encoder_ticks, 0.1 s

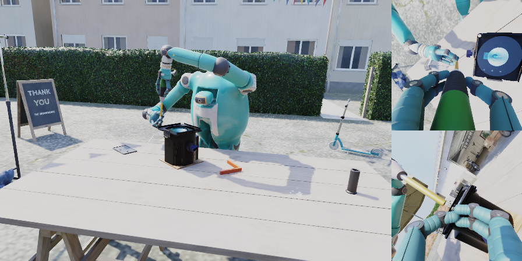R joints 14 47 -20 111 132 -38 65, 417 -104 217, 34 94 4, 51 -15 -84, 0, tips 0 -4 128, 12 5 130, -12 4 130. L joints 111 30 -68 77 112 -91 -26, 430 -76 382, -6 -21 -98, 17 96 -22, 26, tips 0 22 145, 12 -21 146, -12 -22 146. Torso joints 487. Base. Camera 1514 1061 587, -75 -61 -26, -64 77 3
2202,2580,1823,3307,3545,1618,2787,0,0,-4,128,12,5,130,-12,4,130,3312,2394,1277,2924,3323,1016,1747,26,0,22,145,12,-21,146,-12,-22,146,487,0,0,2048

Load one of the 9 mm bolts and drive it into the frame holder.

2206,2588,1821,3319,3542,1629,2801,0,0,-2,126,12,2,128,-12,1,128,3313,2394,1277,2923,3323,1015,1747,11,0,3,137,12,-7,141,-12,-6,140,487,0,0,2048
